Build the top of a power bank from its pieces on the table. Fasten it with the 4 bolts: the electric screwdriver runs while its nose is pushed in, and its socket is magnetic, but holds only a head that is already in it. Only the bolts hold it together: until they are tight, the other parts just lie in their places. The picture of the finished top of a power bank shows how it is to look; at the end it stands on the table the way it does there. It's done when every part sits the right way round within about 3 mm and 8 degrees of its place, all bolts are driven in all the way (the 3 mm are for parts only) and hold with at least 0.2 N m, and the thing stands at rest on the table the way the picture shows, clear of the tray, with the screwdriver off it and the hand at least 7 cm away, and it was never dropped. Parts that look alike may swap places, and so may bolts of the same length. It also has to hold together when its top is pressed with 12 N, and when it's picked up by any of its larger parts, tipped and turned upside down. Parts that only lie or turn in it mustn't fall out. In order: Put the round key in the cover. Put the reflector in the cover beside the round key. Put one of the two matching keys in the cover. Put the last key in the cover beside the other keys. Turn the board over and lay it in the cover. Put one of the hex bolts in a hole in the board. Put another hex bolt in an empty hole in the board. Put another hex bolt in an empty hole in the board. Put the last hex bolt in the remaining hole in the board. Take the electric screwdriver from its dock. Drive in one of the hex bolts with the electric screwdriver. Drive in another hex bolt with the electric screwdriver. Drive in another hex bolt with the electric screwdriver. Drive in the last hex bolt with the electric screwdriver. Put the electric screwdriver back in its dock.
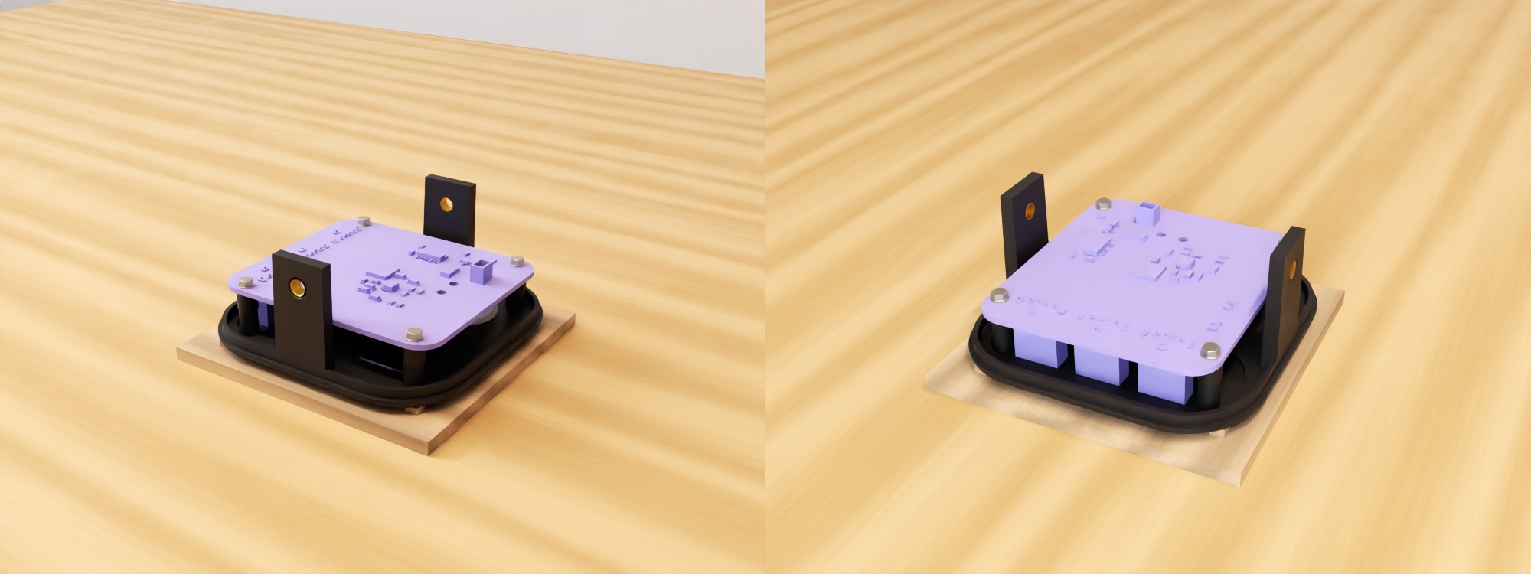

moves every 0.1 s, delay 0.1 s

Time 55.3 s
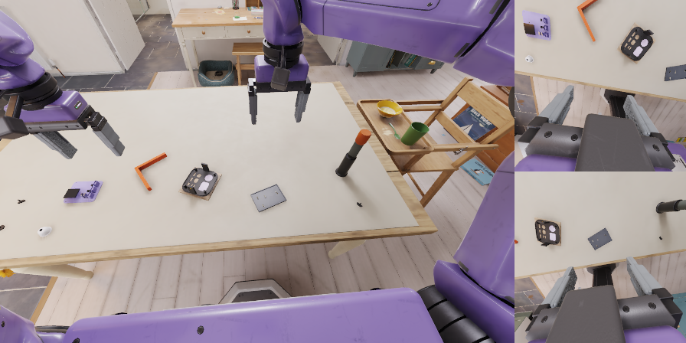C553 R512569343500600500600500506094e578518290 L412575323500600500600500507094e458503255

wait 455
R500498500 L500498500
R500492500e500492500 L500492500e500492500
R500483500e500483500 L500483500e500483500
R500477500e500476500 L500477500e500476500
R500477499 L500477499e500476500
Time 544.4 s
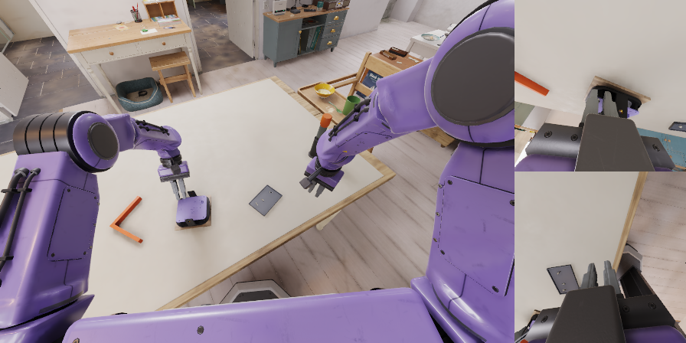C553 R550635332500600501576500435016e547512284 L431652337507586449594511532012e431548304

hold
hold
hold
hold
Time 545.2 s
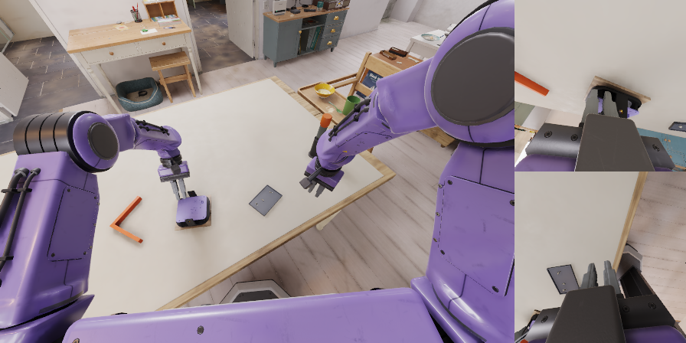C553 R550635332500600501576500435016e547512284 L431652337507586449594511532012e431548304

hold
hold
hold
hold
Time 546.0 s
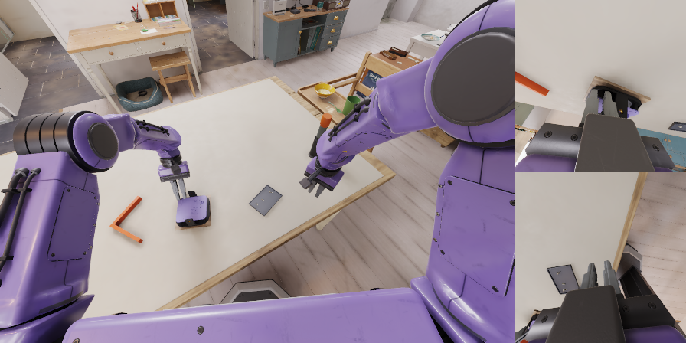C553 R550635332500600501576500435016e547512284 L431652337507586449594511532012e431548304

hold
hold
hold
hold
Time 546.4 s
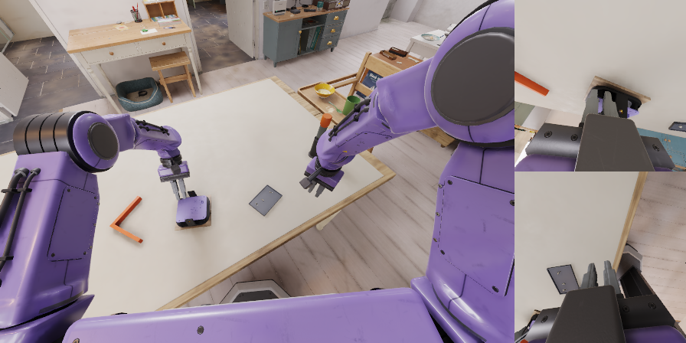C553 R550635332500600501576500435016e547512284 L431652337507586449594511532012e431548304

hold
hold
hold
hold
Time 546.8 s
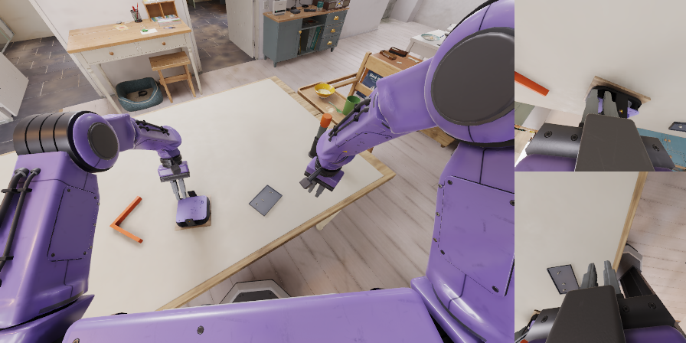C553 R550635332500600501576500435016e547512284 L431652337507586449594511532012e431548304

hold
hold
hold
hold
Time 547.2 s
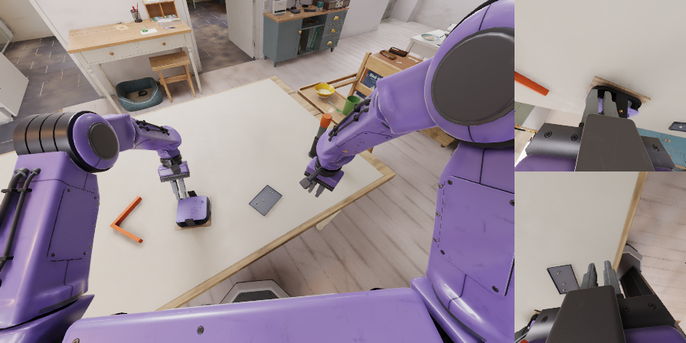C553 R550635332500600501576500435016e547512284 L431652337507586449594511532012e431548304

hold
hold
hold
hold
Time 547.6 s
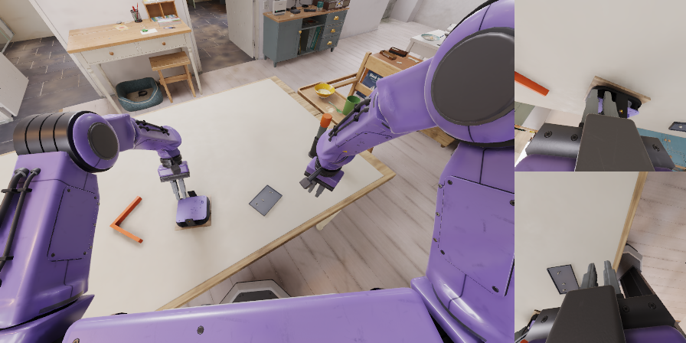C553 R550635332500600501576500435016e547512284 L431652337507586449594511532012e431548304

hold
hold
hold
hold
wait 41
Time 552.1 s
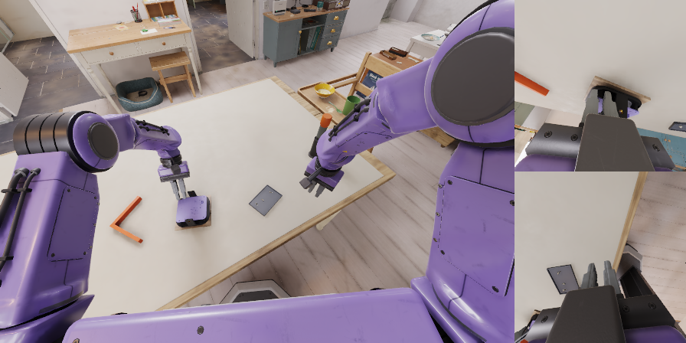C553 R550635332500600501576500435016e547512284 L431652337507586449594511532012e431548304

hold
hold
hold
hold
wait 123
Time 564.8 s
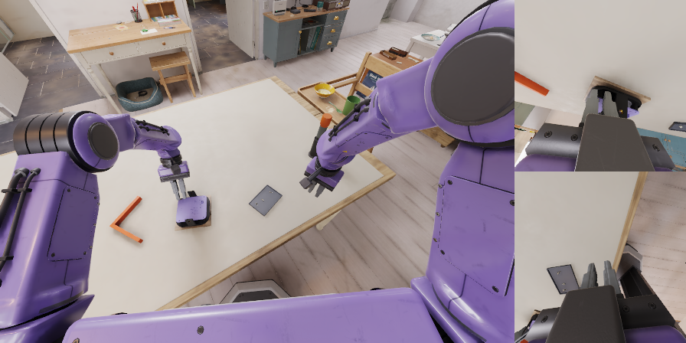C553 R550635332500600501576500435016e547512284 L431652337507586449594511532012e431548304

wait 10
L499500499
L499493499
L500484498500501500500
L505470500501503497500
L514460502502508492500
L531458503505517483500
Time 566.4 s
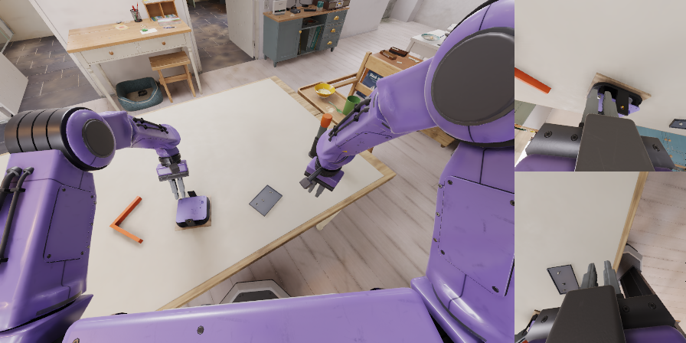C553 R550635332500600501576500435016e547512283 L431649336507586449594511531012e431545303

L546462504508526474500
L559469505511533467500
L565476506513537463500
L569484506516539462500
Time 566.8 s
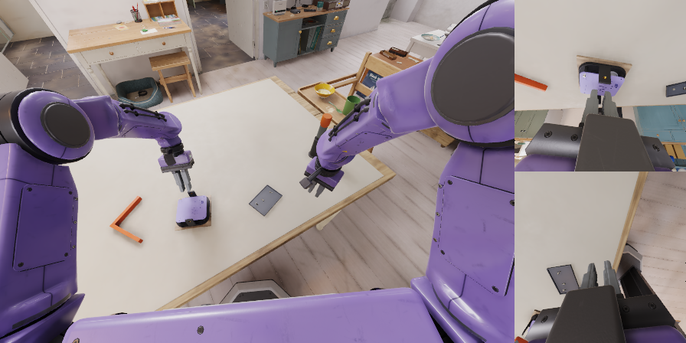C553 R550635332500600501576500435016e547512284 L444637337517587453599484506012e428536298

L570490507518539462500
L569495507521539462500
L568498507523539463500
L568498509526538464500
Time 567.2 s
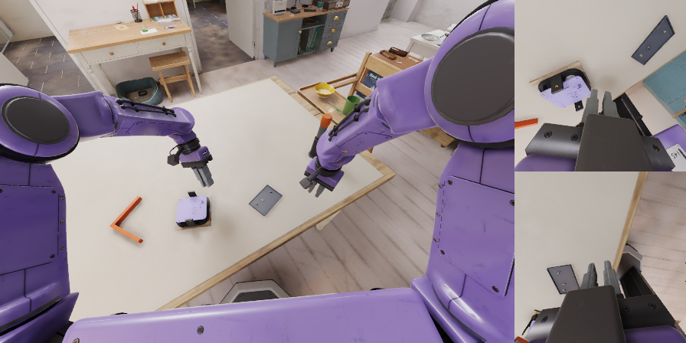C553 R550635332500600501576500435016e547512284 L462634339530585457583455468012e425537298

L569498510528538465500
L569498511530537466500
L568500511532536467500
L567504510534535469500
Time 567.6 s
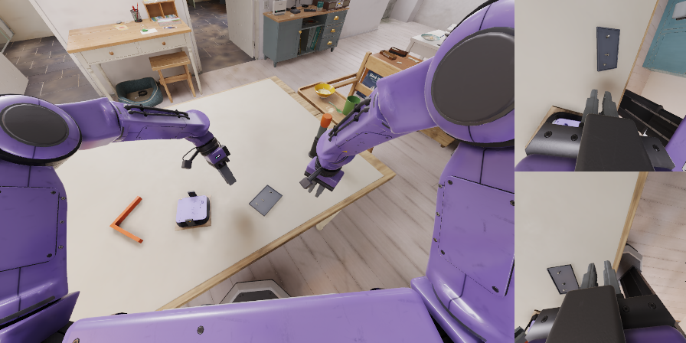C553 R550635332500600501576500435016e547512284 L484633342547581465537446425012e423544301

L566510509536534470500
L565516509537533471500
L561522509536530474500
L550527508530524479500
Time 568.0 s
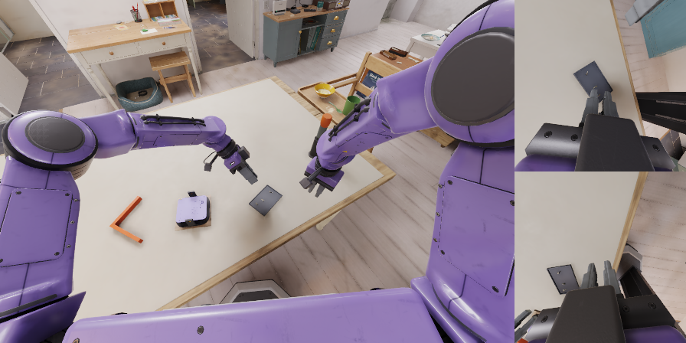C553 R550635332500600501576500435016e547512284 L504636344561575473492472404012e424555304

L536531505523516485500
L521530502514509491500
L510527501508504495500
L503519500
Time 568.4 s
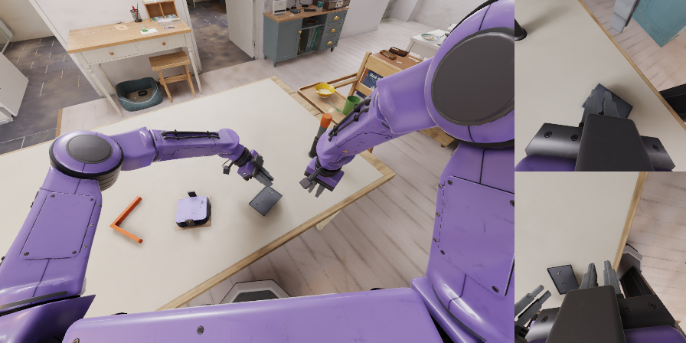C553 R550635332500600501576500435016e547512283 L514643346568570478473496404012e426563306

hold
L500505500
hold
hold
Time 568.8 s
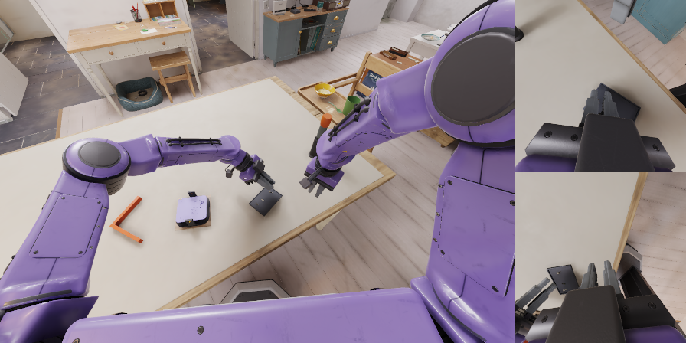C553 R550635332500600501576500435016e547512284 L515648346569570479471500404012e426567306

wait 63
L500502499
L500504499500499500500
L500506499
L501507499500498500500
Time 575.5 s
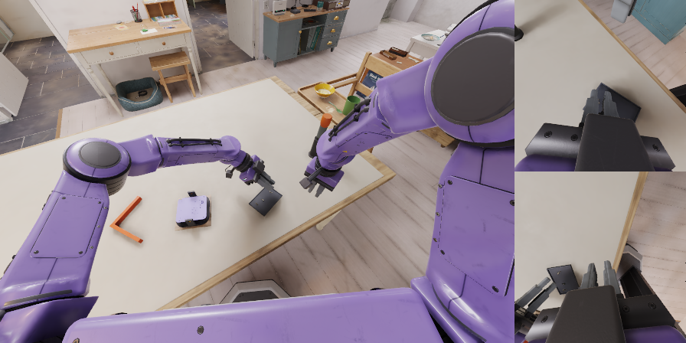C553 R550635332500600501576500435016e547512284 L515649346569570479472500404012e426567306

L501507499
L502508499500498500500
L502508499
L502507499500498500500
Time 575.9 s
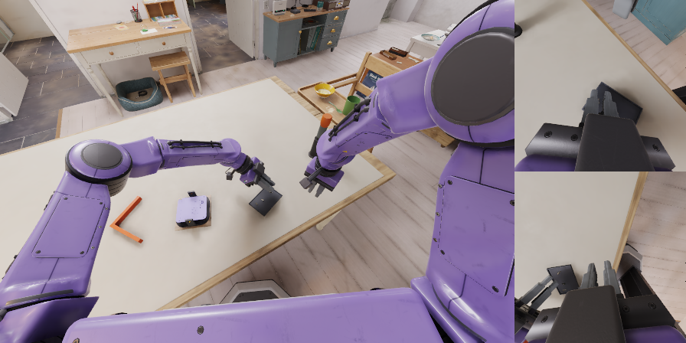C553 R550635332500600501576500435016e547512284 L516651345569570481473500404012e427569307

L501507499
L501507499
L500508499500499500500
L500508499
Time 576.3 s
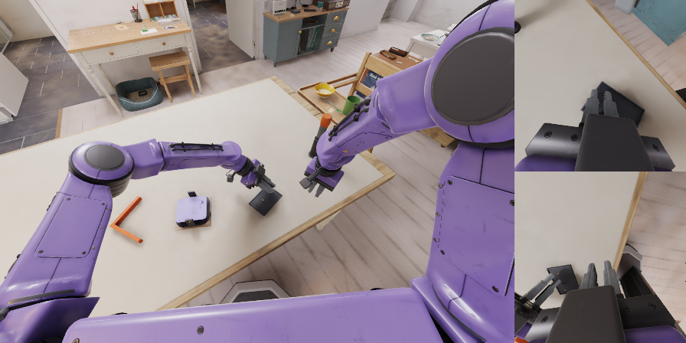C553 R550635332500600501576500435016e547512284 L516653345569570482475499403012e427570307

L500508499
L500507500
L501506500
L501505500
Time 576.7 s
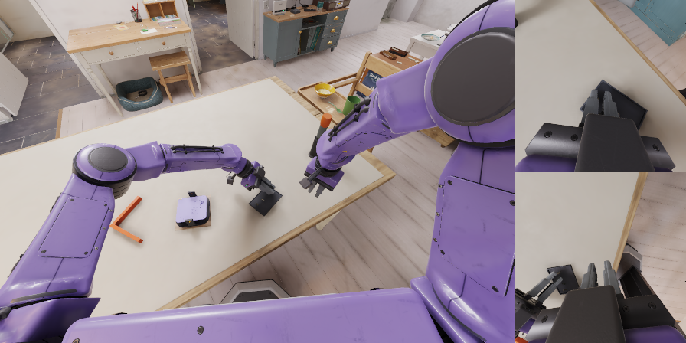C553 R550635332500600501576500435016e547512284 L516656345569570482475499403012e427571307

L501505500
L500504500
L500503500
hold
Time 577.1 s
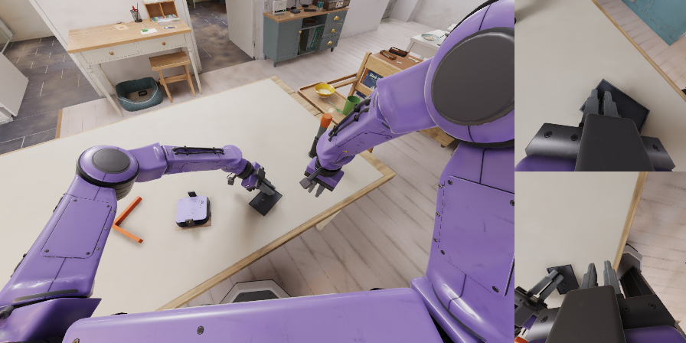C553 R550635332500600501576500435016e547512284 L516657345569570482475499403012e428572307

L500501499
hold
hold
hold
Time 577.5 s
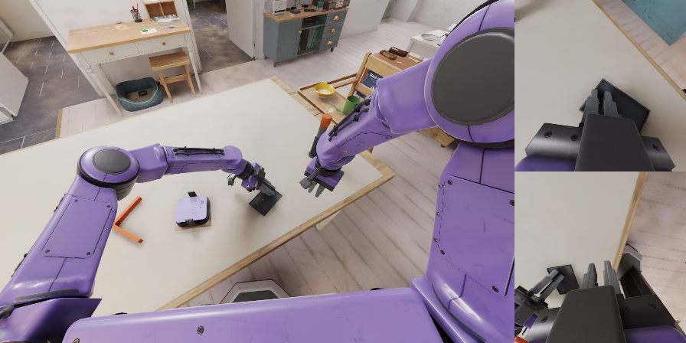C553 R550635332500600501576500435016e547512284 L516657345569570482475499403012e428572307

hold
hold
hold
hold
hold
hold
hold
hold
hold
hold
hold
hold
hold
hold
hold
hold
hold
hold
hold
hold
hold
hold
hold
hold
hold
hold
hold
hold
hold
hold
L500500500500500500488
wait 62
L500496500
L500489500
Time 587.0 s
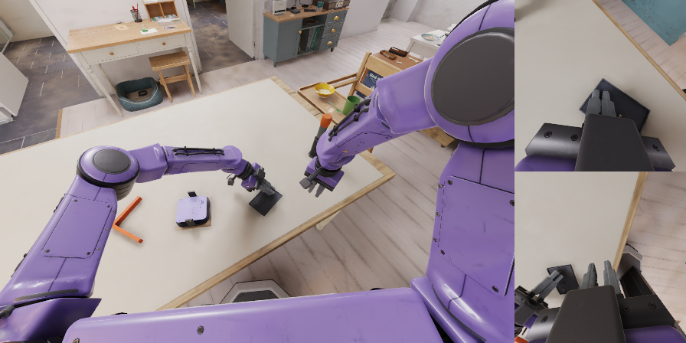C553 R550635332500600501576500435016e547512284 L516657345569570482475500403006e427572307

L497479500497498502500
L492469500493495504500
L481469500486490509500
L469475499477483514500
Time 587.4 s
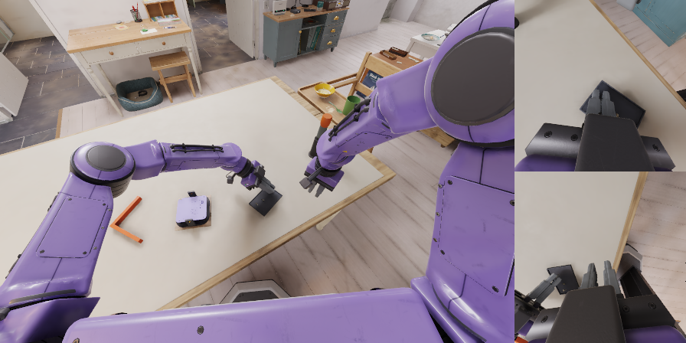C553 R550635332500600501576500435016e547512284 L515651345568571482478496403006e426566306

L458484498470478520500
L451490496466473523500
L447493495465471526500
L446495496466469528500
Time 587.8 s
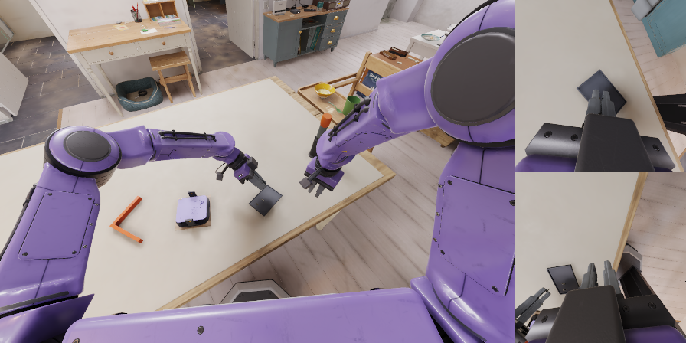C553 R550635332500600501576500435016e547512284 L505646344561576476499471404006e426558305

L446495496468468530500
L446495496469467531500
L447494495471466532500
L447493495473465533500
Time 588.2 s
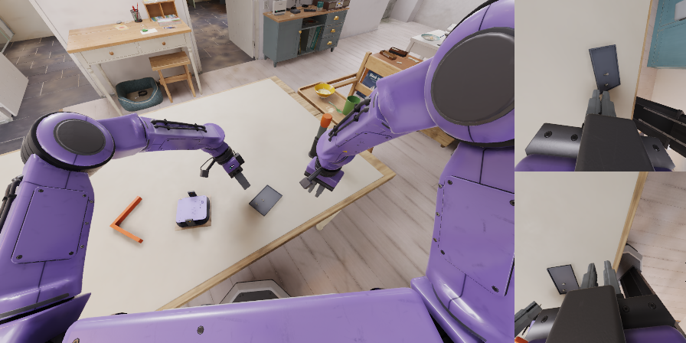C553 R550635332500600501576500435016e547512284 L488644343545582466544446428006e429549304

L447493494476465534500
L446493494478465535500
L446494493480465536500
L446494493481464537500
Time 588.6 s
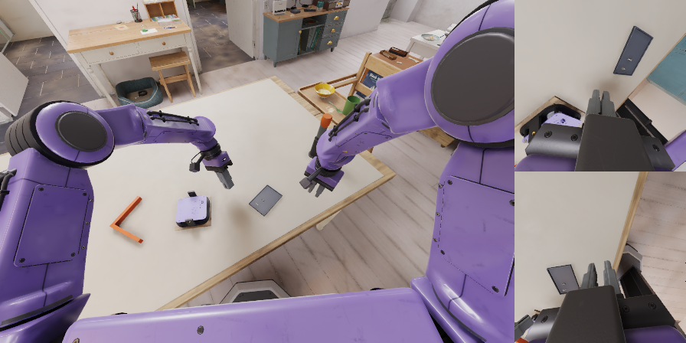C553 R550635332500600501576500435016e547512284 L474642342532586460578452460006e432545302

L449494494484465537500
L452496494486467536500
L460505496490472530500
L471517496493480523500
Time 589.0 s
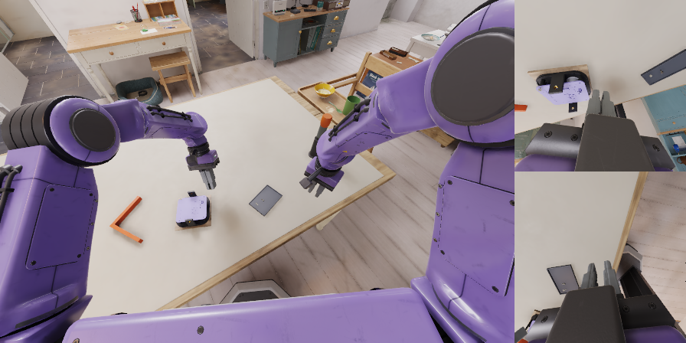C553 R550635332500600501576500435016e547512284 L459641340515587453598482498006e437542302

L482525498496488514500
L491526499
L496521500
L499513500500499501500
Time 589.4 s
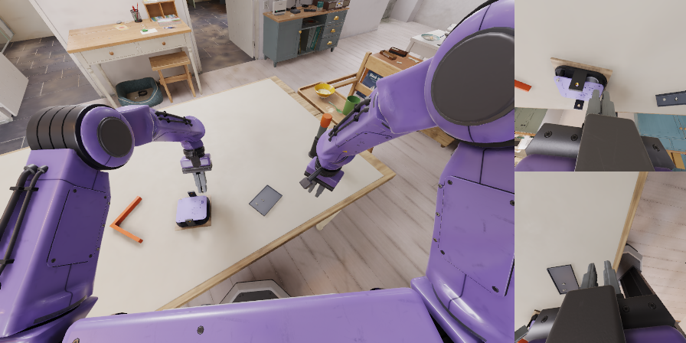C553 R550635332500600501576500435016e547512284 L452646339507586450599502516006e440546303

hold
hold
hold
hold
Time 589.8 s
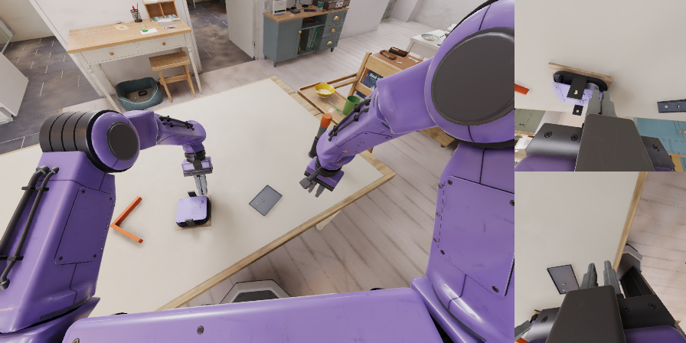C553 R550635332500600501576500435016e547512284 L452649339506586450598503517006e440548304

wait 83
L500501499
L500503499
L499505499
L499506500
hold
